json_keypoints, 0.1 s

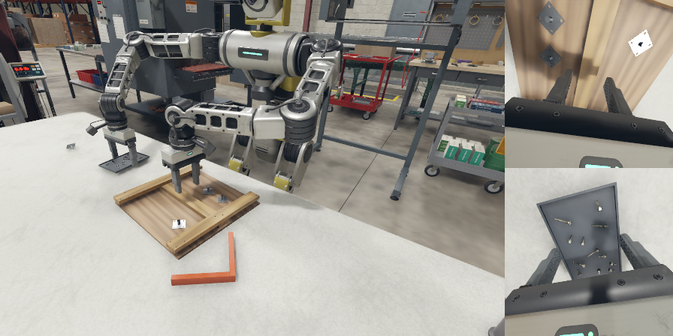R 411 -355 22, 0 0 -100, 11 -99 0, 96. L 436 14 69, 0 0 -100, 100 -10 0, 52. Base. Camera 857 522 481, -73 -49 -48, -58 82 4
{"right": {"points": [410.8, -354.4, 142.5, 404.2, -297.1, 22.4, 417.5, -412.0, 22.6]}, "left": {"points": [435.8, 14.4, 189.2, 471.3, 10.6, 69.1, 399.9, 17.5, 69.2]}, "base": [0.0, 0.0, 0.000]}

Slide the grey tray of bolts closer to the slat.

{"right": {"points": [396.5, -349.5, 143.4, 390.2, -297.3, 23.3, 402.5, -402.3, 23.5]}, "left": {"points": [435.5, 14.7, 189.5, 471.1, 11.0, 69.5, 399.7, 17.8, 69.5]}, "base": [-0.2, 0.0, 0.000]}
